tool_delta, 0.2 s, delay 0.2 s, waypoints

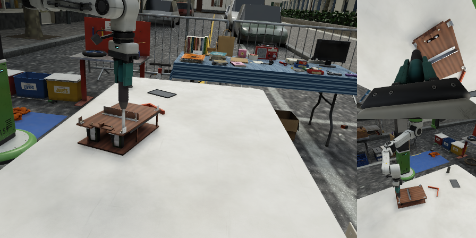R -163 243 937, 0 100 0, -74 0 68, 32. Base. Camera 1266, 2 36 93, 100 -7 0

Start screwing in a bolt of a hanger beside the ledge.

R501501497500500472468 B500500500
